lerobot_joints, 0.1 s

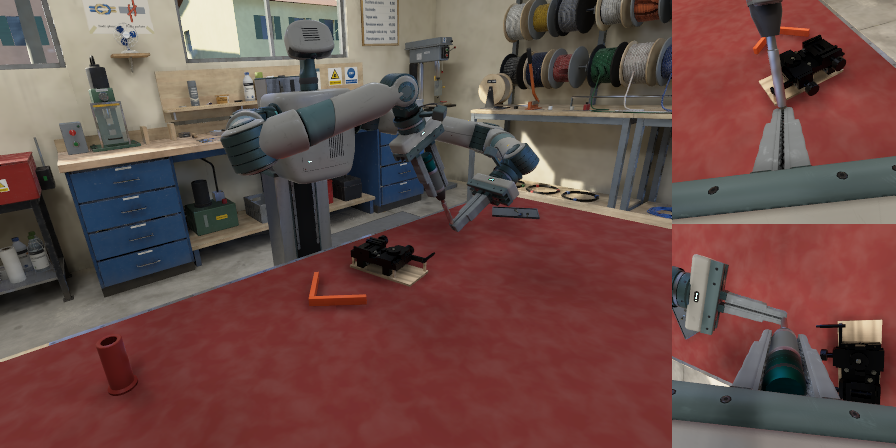R joints 90 26 -75 101 -85 79 -105, 610 14 218, 7 42 -90, 0 -91 -42, 34. L joints 71 42 -76 88 -54 62 -69, 622 78 101, -15 -81 -56, -98 18 0, 3. Torso joints 605. Base. Camera 1245 -705 481, -79 51 -35, 57 82 -7
{"right_j1.pos": 89.6, "right_j2.pos": 26.2, "right_j3.pos": -74.7, "right_j4.pos": 100.7, "right_j5.pos": -85.4, "right_j6.pos": 79.5, "right_j7.pos": -104.5, "right_grip.pos": 26, "left_j1.pos": 71.1, "left_j2.pos": 41.9, "left_j3.pos": -76.4, "left_j4.pos": 88.2, "left_j5.pos": -53.5, "left_j6.pos": 62.2, "left_j7.pos": -69.0, "left_grip.pos": 2, "t1.pos": 605.0, "forward.pos": 0.0, "left.pos": 0.0, "turn_left.pos": 0.0}

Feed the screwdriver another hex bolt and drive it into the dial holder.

{"right_j1.pos": 90.2, "right_j2.pos": 25.4, "right_j3.pos": -75.5, "right_j4.pos": 99.6, "right_j5.pos": -84.9, "right_j6.pos": 79.7, "right_j7.pos": -88.7, "right_grip.pos": 0, "left_j1.pos": 70.9, "left_j2.pos": 41.9, "left_j3.pos": -76.2, "left_j4.pos": 88.1, "left_j5.pos": -53.3, "left_j6.pos": 62.1, "left_j7.pos": -69.2, "left_grip.pos": 0, "t1.pos": 605.7, "forward.pos": 0.0, "left.pos": 0.0, "turn_left.pos": 0.0}
